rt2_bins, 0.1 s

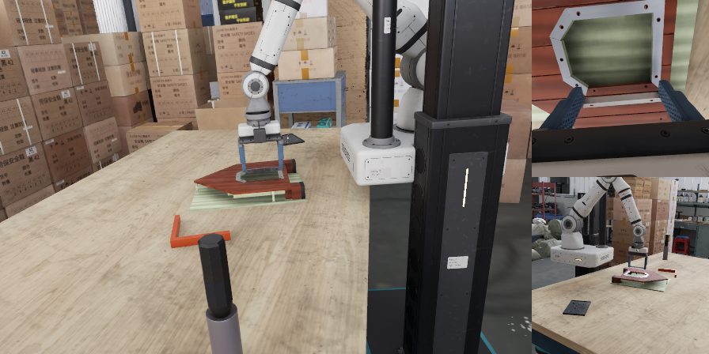R 28 452 82, 0 0 -100, 7 -100 0, 92. Base. Camera -1004 390 427, 94 5 -34, 2 -100 -8

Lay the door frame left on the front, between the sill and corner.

0 129 129 124 128 128 128 47 128 128 128
